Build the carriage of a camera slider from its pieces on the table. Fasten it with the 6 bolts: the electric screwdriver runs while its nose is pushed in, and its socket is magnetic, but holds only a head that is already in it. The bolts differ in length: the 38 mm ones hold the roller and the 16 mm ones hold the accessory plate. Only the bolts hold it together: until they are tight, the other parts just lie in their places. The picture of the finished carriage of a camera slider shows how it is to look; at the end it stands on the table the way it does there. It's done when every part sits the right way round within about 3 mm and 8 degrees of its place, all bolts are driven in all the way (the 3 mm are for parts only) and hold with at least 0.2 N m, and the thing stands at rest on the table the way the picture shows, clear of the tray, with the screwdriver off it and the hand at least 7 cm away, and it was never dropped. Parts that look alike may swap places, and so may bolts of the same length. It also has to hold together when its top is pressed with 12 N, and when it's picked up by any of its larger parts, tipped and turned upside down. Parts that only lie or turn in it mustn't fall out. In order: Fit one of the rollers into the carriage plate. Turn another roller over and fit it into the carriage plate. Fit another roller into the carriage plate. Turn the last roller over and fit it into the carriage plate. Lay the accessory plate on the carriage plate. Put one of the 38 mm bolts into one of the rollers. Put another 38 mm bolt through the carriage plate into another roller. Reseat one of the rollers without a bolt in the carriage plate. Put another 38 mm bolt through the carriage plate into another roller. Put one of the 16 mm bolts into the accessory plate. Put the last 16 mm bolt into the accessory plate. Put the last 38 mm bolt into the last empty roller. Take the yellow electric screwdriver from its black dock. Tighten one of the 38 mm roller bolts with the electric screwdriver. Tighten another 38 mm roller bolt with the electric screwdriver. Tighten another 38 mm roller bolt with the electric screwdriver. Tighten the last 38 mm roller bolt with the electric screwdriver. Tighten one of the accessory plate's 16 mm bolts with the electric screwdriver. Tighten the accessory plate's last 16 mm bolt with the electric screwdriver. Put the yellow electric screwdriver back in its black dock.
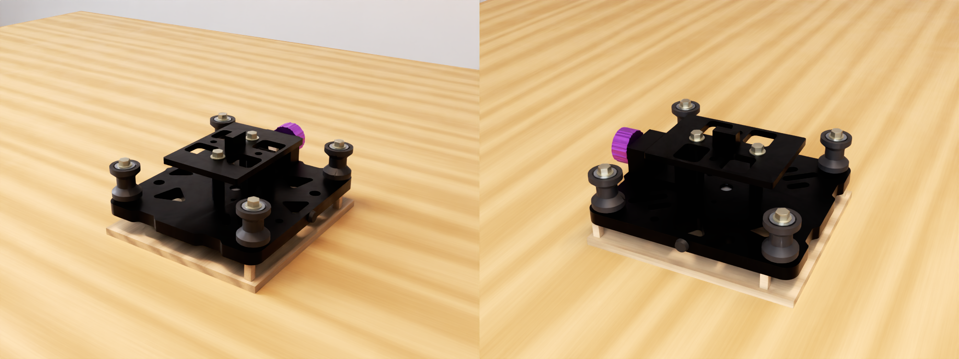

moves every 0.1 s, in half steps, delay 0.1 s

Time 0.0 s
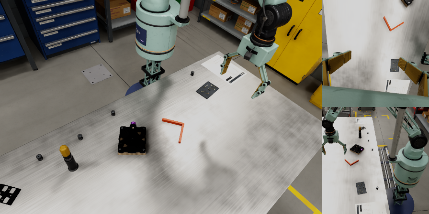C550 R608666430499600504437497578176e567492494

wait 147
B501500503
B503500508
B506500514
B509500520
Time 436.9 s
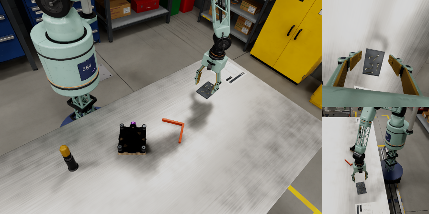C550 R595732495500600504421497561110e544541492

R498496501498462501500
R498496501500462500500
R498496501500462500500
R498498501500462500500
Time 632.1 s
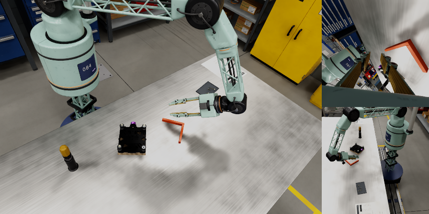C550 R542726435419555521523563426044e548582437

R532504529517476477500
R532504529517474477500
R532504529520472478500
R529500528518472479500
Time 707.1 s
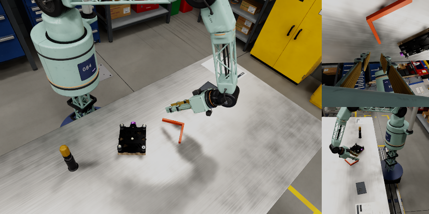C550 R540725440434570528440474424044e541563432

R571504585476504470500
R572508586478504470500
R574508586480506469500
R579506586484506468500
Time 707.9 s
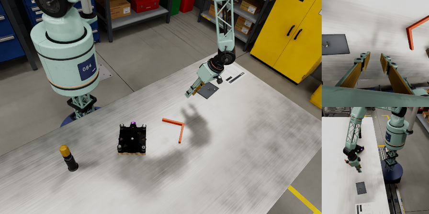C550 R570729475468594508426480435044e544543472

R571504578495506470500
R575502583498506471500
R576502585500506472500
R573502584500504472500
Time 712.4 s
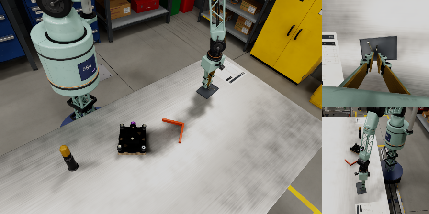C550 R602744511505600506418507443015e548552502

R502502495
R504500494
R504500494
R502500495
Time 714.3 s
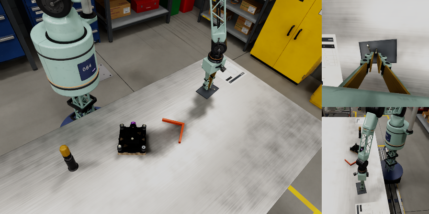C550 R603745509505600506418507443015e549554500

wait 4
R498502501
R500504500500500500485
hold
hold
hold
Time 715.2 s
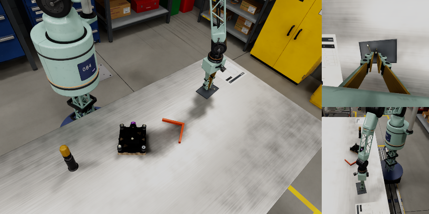C550 R603745509505600506418508443010e549554500

R498500501
R498490501
R498478501
R500462500
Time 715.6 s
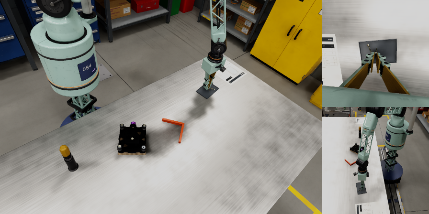C550 R603745509505600506418507443008e549553500

R502456499
R502466499
hold
hold
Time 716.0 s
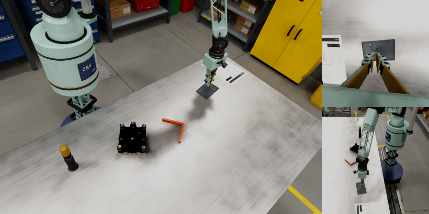C550 R603737509505600506419508443008e546547500

hold
hold
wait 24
R500498500
R499488498
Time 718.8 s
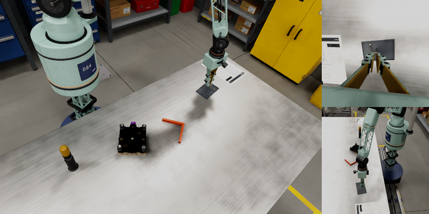C550 R603737509505600506418507443008e546547500

R493476492
R468470471495494504500
R443474450491488505500
R425482436488482509500
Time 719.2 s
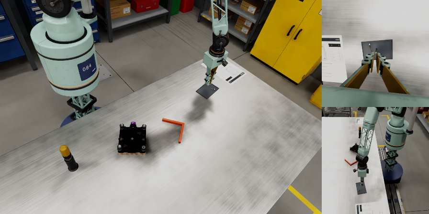C550 R601733507504600505419506441008e544542499

R417486430485478512500
R416492428481474513500
R419492430480472514500
R423492428478468515500
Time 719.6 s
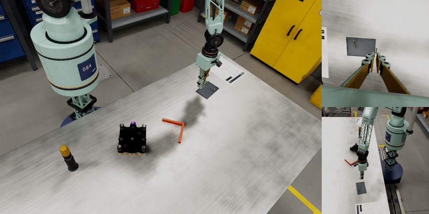C550 R585730493500600497429498429008e541535493

R427492429478466516500
R432492436480466516500
R434492441480468516500
R440492445480468514500
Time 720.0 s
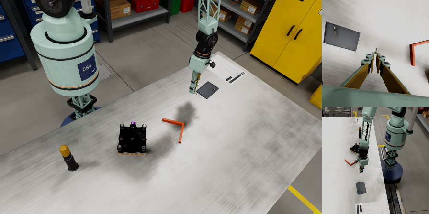C550 R569728478494599485449484416008e539531490

R447492447478468515500
R450492450478468516500
R450494457478468516500
R451496458478468516500
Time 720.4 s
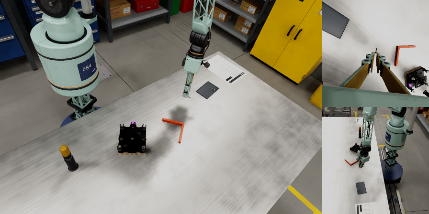C550 R558726467490595471471470409008e538530490

R451496458476468517500
R454496462477470519500
R457494465477470519500
R456494467477470519500
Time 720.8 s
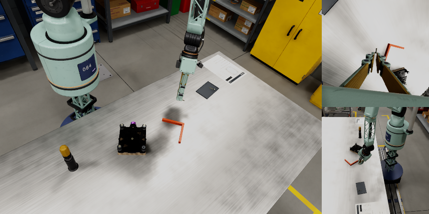C550 R548725459488590457496457410008e539532493

R455494465477470519500
R457496465478472521500
R460494466479472523500
R459496464479474523500
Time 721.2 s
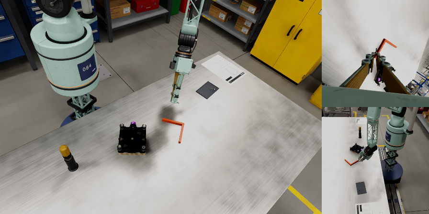C550 R540723452488582443521446418008e541536498

R461494463479474523500
R461498463479474523500
R462498465479474525500
R464498466479474525500
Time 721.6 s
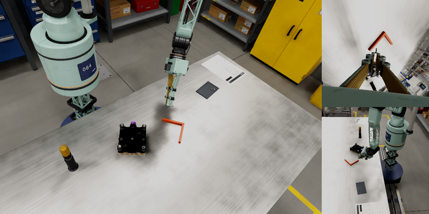C550 R532722445487572432544442431008e544542501

R464498466480476527500
R462496465478478527500
R462494465480478527500
R462492465480478527500
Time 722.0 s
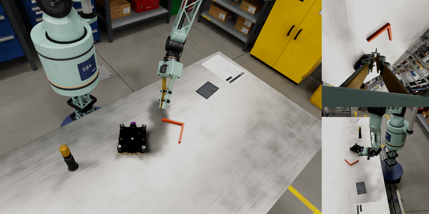C550 R525721438488561421565445448008e548551504

R460492466481478528500
R462492465481480528500
R461494463481482528500
R459494464481482528500
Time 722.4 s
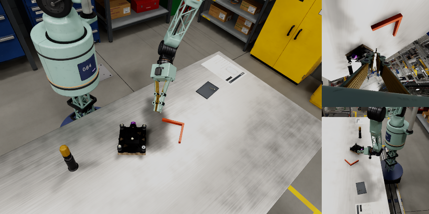C550 R517719431491549413582454465008e551562505

R457494465481484530500
R455494465483484530500
R453496464484486531500
R451494458484488531500
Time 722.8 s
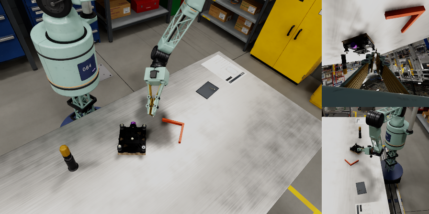C550 R509718424492537408593469480008e555574504

R452492456484490531500
R450490450486492531500
R446492452486492531500
R443502450489494528500
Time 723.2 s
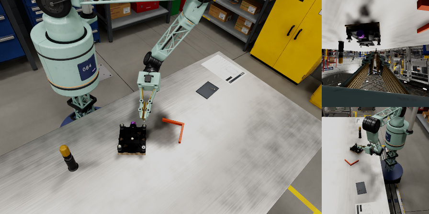C550 R499717415493527404599490490007e558587497

R446516456489498523500
R466528470492500514500
R487532488
R500522500
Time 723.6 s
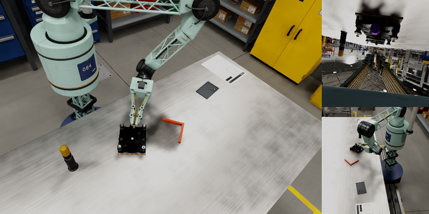C550 R489719406491519402600505492007e559602486

hold
hold
R500500500
hold
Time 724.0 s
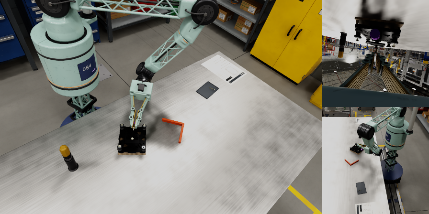C550 R489722406491519402600505492007e559605486

hold
hold
hold
hold
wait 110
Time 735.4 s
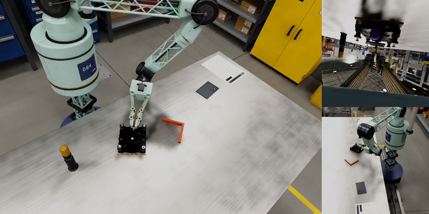C550 R489722406491519402600505492007e559605486

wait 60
R498500501
R496504500499500498500
R494506500500500496500
R494508500
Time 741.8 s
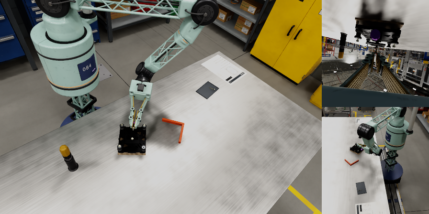C550 R488723406491519402600504492007e559605486

R494508500499500496500
R496508500499500496500
R496508500
R498510501
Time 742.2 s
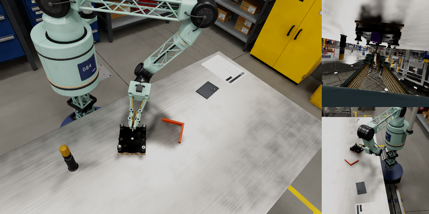C550 R487724406492519402600502492007e559609486

R500508500
R502506499
hold
R502504499
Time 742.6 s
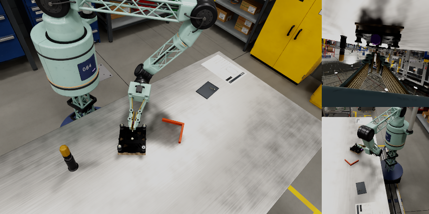C550 R487726406492518402600502492007e559610486

R500500500
R500500500
hold
hold
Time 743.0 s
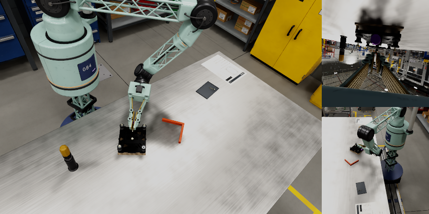C550 R487726406492519402600501492007e559610486

hold
hold
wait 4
R502498499
R502496499
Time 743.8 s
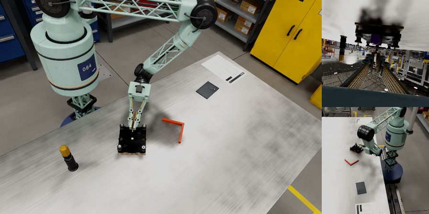C550 R487726406492519402600502492007e559610486

R500496500
R500498500
hold
hold
hold
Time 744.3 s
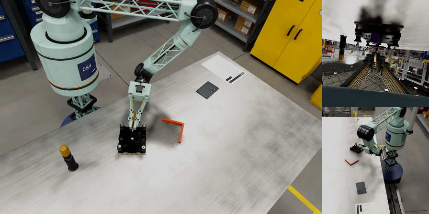C550 R488725406492519402600502492007e559609486

hold
R500502500
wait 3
R500502500
hold
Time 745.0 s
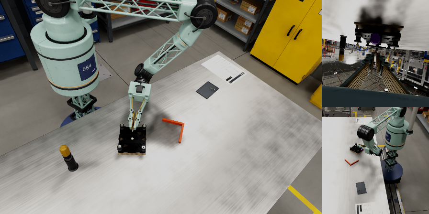C550 R488725406492519402600502492007e559609486

R500502500
hold
R500502500
hold
hold
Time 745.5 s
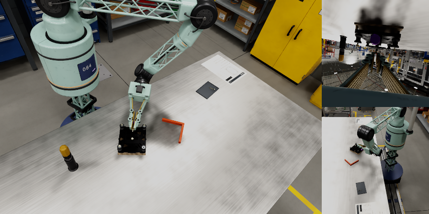C550 R488726406492519402600502492007e559610486

R500502500
hold
R500502500
hold
